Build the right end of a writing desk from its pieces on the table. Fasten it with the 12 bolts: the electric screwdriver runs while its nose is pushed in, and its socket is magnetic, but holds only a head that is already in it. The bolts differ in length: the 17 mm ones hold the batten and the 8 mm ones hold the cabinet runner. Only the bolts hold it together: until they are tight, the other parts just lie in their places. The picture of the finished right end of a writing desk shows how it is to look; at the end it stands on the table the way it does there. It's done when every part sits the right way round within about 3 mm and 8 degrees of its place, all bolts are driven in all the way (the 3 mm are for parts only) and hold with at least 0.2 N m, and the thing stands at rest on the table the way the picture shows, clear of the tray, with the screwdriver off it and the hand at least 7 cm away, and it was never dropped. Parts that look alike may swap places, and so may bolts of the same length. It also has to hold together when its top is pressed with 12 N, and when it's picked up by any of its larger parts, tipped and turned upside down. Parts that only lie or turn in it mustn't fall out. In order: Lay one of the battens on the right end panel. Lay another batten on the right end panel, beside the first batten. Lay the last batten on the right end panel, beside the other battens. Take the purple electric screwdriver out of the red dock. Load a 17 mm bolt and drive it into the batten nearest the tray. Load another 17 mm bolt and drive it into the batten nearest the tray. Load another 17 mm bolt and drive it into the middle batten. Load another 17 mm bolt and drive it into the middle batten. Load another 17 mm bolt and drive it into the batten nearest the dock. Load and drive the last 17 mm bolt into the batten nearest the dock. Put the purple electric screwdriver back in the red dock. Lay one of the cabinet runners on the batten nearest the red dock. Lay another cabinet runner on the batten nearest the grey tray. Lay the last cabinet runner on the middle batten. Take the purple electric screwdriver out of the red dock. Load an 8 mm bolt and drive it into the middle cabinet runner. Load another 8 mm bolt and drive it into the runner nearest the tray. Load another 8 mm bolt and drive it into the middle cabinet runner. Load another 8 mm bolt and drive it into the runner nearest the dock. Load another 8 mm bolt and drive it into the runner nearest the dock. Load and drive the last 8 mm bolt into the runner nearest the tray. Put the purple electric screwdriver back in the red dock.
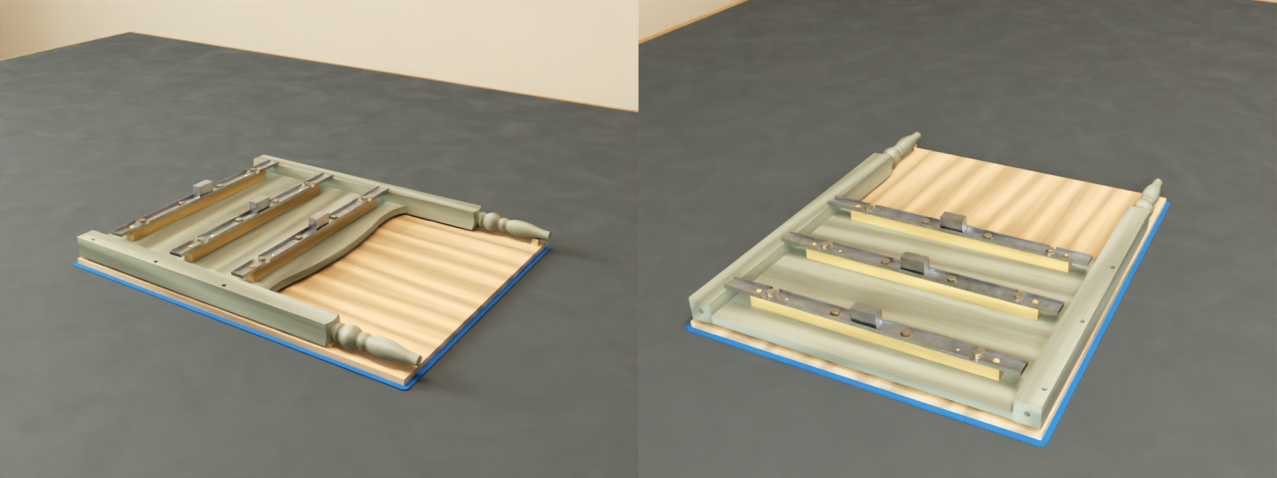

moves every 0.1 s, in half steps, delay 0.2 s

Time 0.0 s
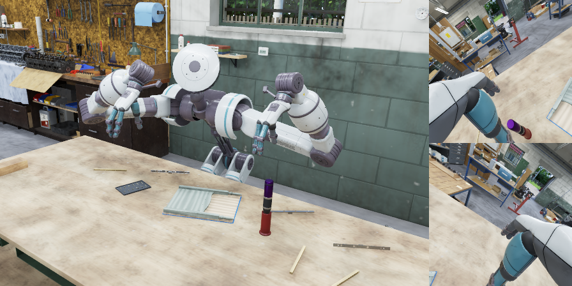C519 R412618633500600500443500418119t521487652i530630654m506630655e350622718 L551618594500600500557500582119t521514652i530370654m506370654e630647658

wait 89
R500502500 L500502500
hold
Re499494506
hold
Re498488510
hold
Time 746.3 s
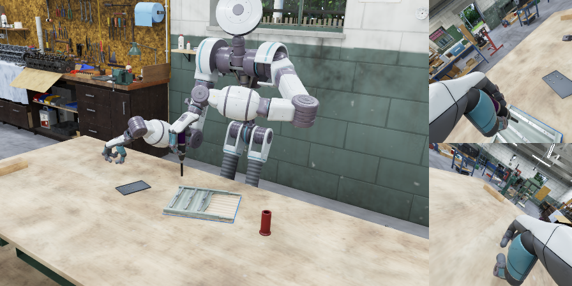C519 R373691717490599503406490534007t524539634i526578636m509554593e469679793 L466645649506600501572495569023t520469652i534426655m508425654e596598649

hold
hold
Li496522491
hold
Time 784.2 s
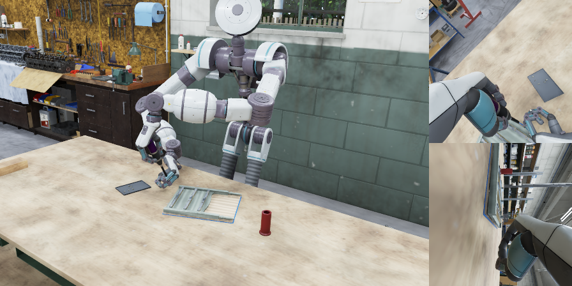C519 R438701669440552439562482424000t524550632i528566635m509554586e401641818 L433655651536588530564453561023t520470653i534427654m507426654e544598655

R501500498501500498500 L475526513
L489516504
L497508501
hold
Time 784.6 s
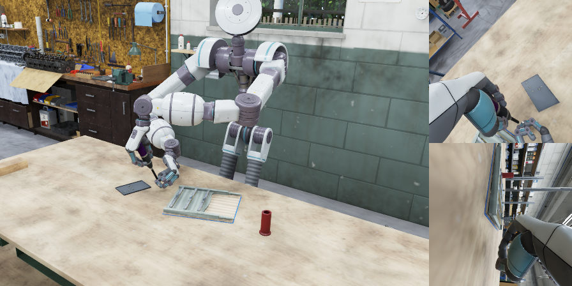C519 R438701669442553438564482425000t524550632i528566635m509554586e401640818 L425661655537588529564453561023t520470653i534427654m507426654e537601658

Li496520491
hold
hold
hold
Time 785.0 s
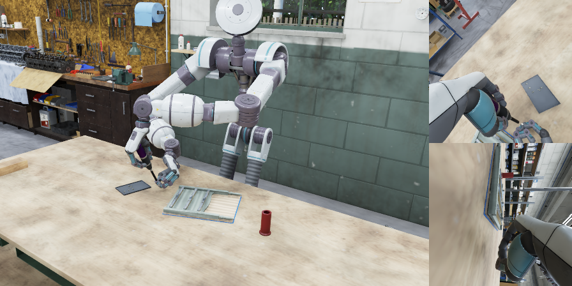C519 R438701669442553438564482425000t524550632i528566635m509554586e401640818 L424662656536589529564454561023t520470653i533427654m507426654e537601658

hold
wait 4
L503502503
L504508506
L506516511
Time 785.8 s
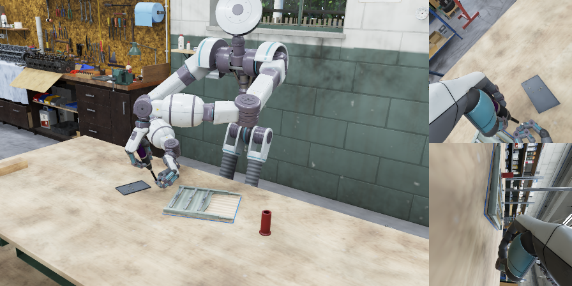C519 R438701669442553438564482425000t524550632i528566635m509554586e401640818 L425663656536589529564454561023t520470653i533428654m507426654e537602658

L509522515m500518492
L509522515
L506518511e507506499
R500496500 L504512506t503465488
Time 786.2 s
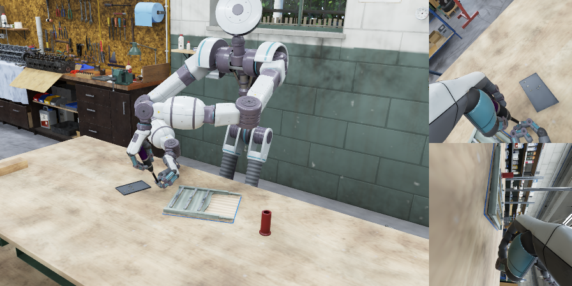C519 R438701669442553438564482425000t524550632i528566635m509554586e401640818 L426667659536589529564454561023t520470653i533427654m507426654e539605659

L503508503
L504506502
R500500500
Rt500502499 L502502501
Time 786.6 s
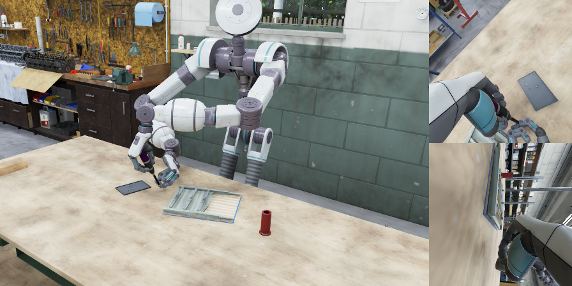C519 R438700669442553438564482425000t524550632i528566635m509554586e401640818 L427669660536589529564454561023t520470653i533428654m507426654e539605659

hold
hold
hold
hold
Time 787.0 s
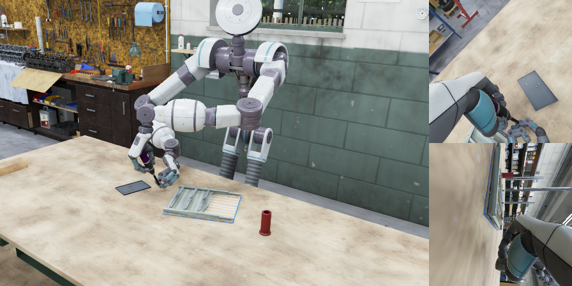C519 R438701669442553438564482425000t524550632i528566635m509554586e401640818 L427670660536589529564454561023t520470653i533428654m507426654e540605659

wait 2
L500500500502502501500
L500500500505512504500
L502500501507526508500
L503498503510532511500
L504496506512534512500
